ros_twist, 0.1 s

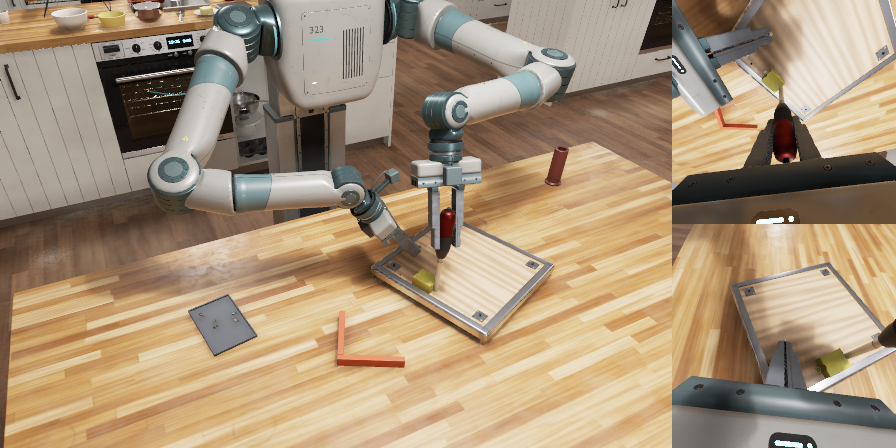R 530 8 61, 10 63 -77, 99 -17 -1, 2. L 659 -6 178, 34 -10 -93, 26 97 -1, 32. Camera 1320 -554 820, -74 34 -58, 42 91 0

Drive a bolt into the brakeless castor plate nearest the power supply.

right_twist: {linear: {x: 0.007, y: 0.006, z: -0.023}, angular: {x: 0.00, y: 0.00, z: 0.00}}
right_gripper: {position: 0.000}
left_twist: {linear: {x: 0.000, y: 0.000, z: 0.000}, angular: {x: 0.00, y: 0.00, z: 0.00}}
left_gripper: {position: 0.022}
